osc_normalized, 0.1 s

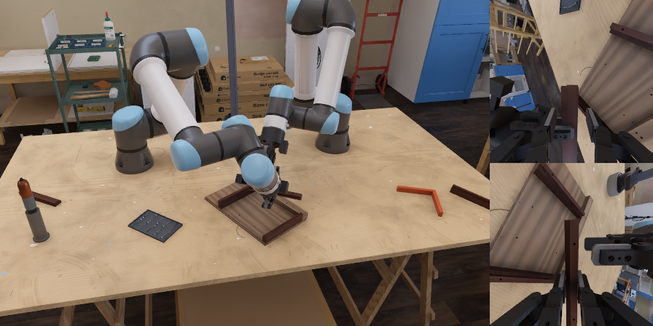R 532 21 906, -62 35 -71, -61 35 71, 15. L 469 5 924, 62 -35 -71, -62 35 -71, 44. Camera 1469 -268 1615, -83 18 -53, 20 98 1

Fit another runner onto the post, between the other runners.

[-0.048, -0.057, 0.010, -0.023, -0.039, 0.056, 1.00, -0.020, 0.141, 0.037, 0.016, 0.010, 0.073, -0.03]
